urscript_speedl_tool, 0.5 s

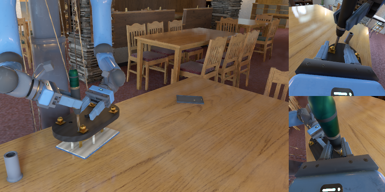R -213 353 790, 77 46 44, 46 6 -88, 30. L -195 416 832, -41 32 -85, -91 -8 41, 50. Base. Camera 573, 1 38 92, 100 -3 0

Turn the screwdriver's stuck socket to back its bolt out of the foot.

speedl(in_tool([0.000, 0.000, 0.000, 0.00, 0.00, 0.00]), a=5) # right
rq_move(201) # right
speedl(in_tool([0.000, 0.000, 0.000, 0.00, 0.00, 0.00]), a=5) # left
rq_move(120) # left
set_base([0.000, 0.000, 0.000])
